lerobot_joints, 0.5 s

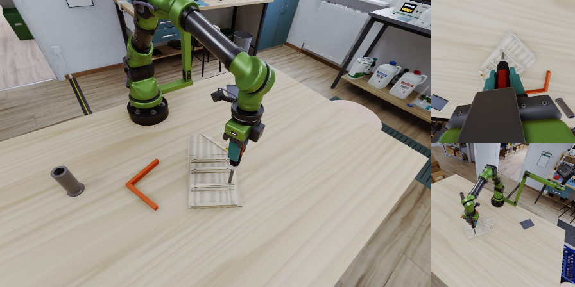R joints -1 32 11 76 -31 87 -33, 486 67 183, 0 1 -100, 34 -94 -1, 28. Camera 703 -203 584, -50 44 -74, 59 80 8
{"j1.pos": -0.5, "j2.pos": 31.8, "j3.pos": 11.0, "j4.pos": 75.8, "j5.pos": -31.1, "j6.pos": 86.5, "j7.pos": -33.2, "grip.pos": 30}

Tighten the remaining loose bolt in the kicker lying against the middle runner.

{"j1.pos": -0.5, "j2.pos": 31.9, "j3.pos": 11.0, "j4.pos": 76.2, "j5.pos": -30.8, "j6.pos": 85.8, "j7.pos": -32.9, "grip.pos": 0}
